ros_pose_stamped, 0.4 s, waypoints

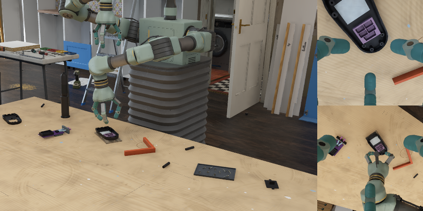R 359 -119 401, 1 0 -100, 0 100 0, 99, tips 0 -58 146, 50 29 146, -50 29 146. L 496 18 96, -10 13 -99, -90 40 14, 60, tips 0 38 140, 33 -19 139, -33 -19 140. Base. Camera 1761 1216 689, -77 -56 -29, -60 80 3
right_pose: {position: {x: 0.3586, y: -0.1188, z: 0.4006}, orientation: {x: 0.001, y: 1.000, z: 0.001, w: 0.003}}
right_gripper: {position: 0.0994}
right_thumb: {thumb_x: 0.0000, thumb_y: -0.0581, thumb_z: 0.1464}
right_index: {index_x: 0.0498, index_y: 0.0288, index_z: 0.1464}
right_middle: {middle_x: -0.0498, middle_y: 0.0288, middle_z: 0.1464}
left_pose: {position: {x: 0.4957, y: 0.0184, z: 0.0958}, orientation: {x: 0.540, y: -0.838, z: -0.081, w: 0.009}}
left_gripper: {position: 0.0601}
left_thumb: {thumb_x: 0.0000, thumb_y: 0.0381, thumb_z: 0.1396}
left_index: {index_x: 0.0329, index_y: -0.0191, index_z: 0.1393}
left_middle: {middle_x: -0.0331, middle_y: -0.0189, middle_z: 0.1396}
base: {forward: 0.0000, left: 0.0000, turn_left: 0.000}

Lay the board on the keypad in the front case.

right_pose: {position: {x: 0.3689, y: -0.1188, z: 0.3972}, orientation: {x: 0.001, y: 1.000, z: 0.001, w: -0.001}}
right_gripper: {position: 0.0997}
right_thumb: {thumb_x: 0.0000, thumb_y: -0.0582, thumb_z: 0.1462}
right_index: {index_x: 0.0502, index_y: 0.0289, index_z: 0.1463}
right_middle: {middle_x: -0.0502, middle_y: 0.0289, middle_z: 0.1463}
left_pose: {position: {x: 0.5031, y: 0.0185, z: 0.0910}, orientation: {x: 0.539, y: -0.838, z: -0.083, w: 0.013}}
left_gripper: {position: 0.0603}
left_thumb: {thumb_x: 0.0000, thumb_y: 0.0383, thumb_z: 0.1397}
left_index: {index_x: 0.0328, index_y: -0.0189, index_z: 0.1394}
left_middle: {middle_x: -0.0332, middle_y: -0.0189, middle_z: 0.1395}
base: {forward: 0.0269, left: 0.0000, turn_left: 0.006}
